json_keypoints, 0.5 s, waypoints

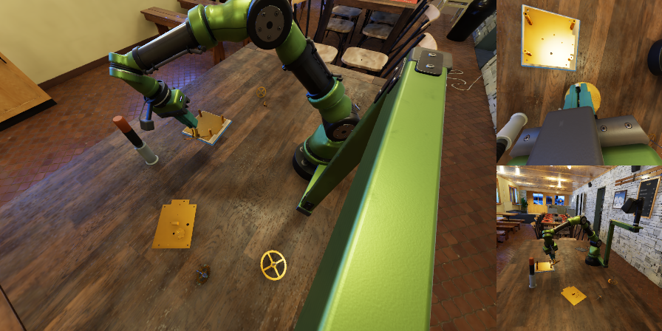R 409 188 150, -16 -38 -91, -88 -37 31, 7. Camera 19 441 534, 30 -46 -83, -84 -55 0
{"arm": {"points": [428.3, 233.7, 258.9, 420.9, 192.9, 145.4, 396.8, 182.9, 153.9]}}

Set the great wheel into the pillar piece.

{"arm": {"points": [454.6, 226.0, 218.4, 469.9, 139.8, 135.6, 450.0, 136.6, 137.7]}}
